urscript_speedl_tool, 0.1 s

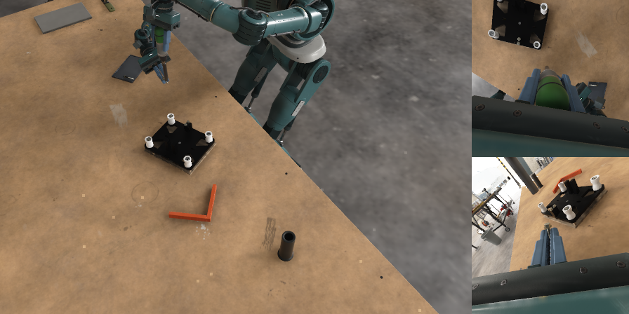R -264 1145 1275, 46 22 -86, -86 34 -38, 4. L -246 941 1211, -14 96 -23, -86 -1 51, 33. Base. Camera 1256, 0 78 62, 100 0 0

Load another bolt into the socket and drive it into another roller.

speedl(in_tool([0.033, -0.010, 0.089, 0.13, 0.51, -0.79]), a=5) # right
rq_move(255) # right
speedl(in_tool([-0.048, 0.013, -0.002, 0.00, 0.00, 0.00]), a=5) # left
rq_move(254) # left
set_base([0.000, 0.000, 0.00])
